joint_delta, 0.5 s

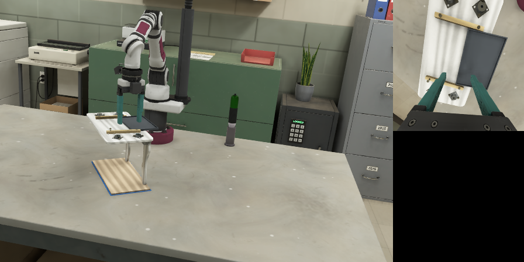R joints -4 31 79 -24 83 -66, 453 31 223, 1 0 -100, -72 69 -1, 60. Camera 1778 473 669, -94 -15 -32, -19 98 9

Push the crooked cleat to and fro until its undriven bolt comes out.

R479394669526430616500
